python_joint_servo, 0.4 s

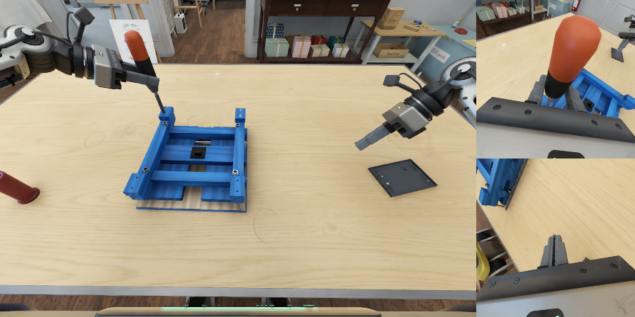R joints 38 54 -24 81 -85 102 -36, 440 -323 97, -9 57 -82, 76 -49 -42, 2. L joints 82 60 -85 82 -43 45 -62, 577 226 205, 43 -76 -48, -87 -50 0, 36. Torso joints 347. Base. Head 0 52. Camera 114 0 453, 62 0 -79, 0 -100 0
right.servo_j([0.666, 0.941, -0.416, 1.422, -1.486, 1.785, -0.631])
right.gripper.move(0.002)
left.servo_j([1.436, 1.055, -1.492, 1.431, -0.751, 0.793, -1.074])
left.gripper.move(0.036)
torso.move(0.347)
base.move(0.000, 0.000, 0.000)
head.move(0.001, 0.909)

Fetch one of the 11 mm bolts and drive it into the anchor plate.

right.servo_j([0.719, 0.735, -0.405, 1.311, -1.363, 1.754, -0.871])
right.gripper.move(0.000)
left.servo_j([1.428, 1.053, -1.493, 1.428, -0.750, 0.790, -1.083])
left.gripper.move(0.026)
